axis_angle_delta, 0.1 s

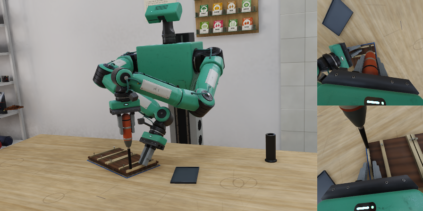R 650 109 37, 55 -26 -79, -41 -91 1, 16. L 709 83 187, 0 0 -100, 70 -71 0, 34. Base. Camera 1798 759 528, -88 -43 -19, -42 90 -8

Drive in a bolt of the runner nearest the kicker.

right position: 0.0 0.0 0.0; rotation: 0.08 -0.87 0.48 0.1
left position: 0.0 0.0 -0.4; rotation: -0.61 0.64 0.46 0.3; gripper: 0.0
base: 0.0 0.0 0.0
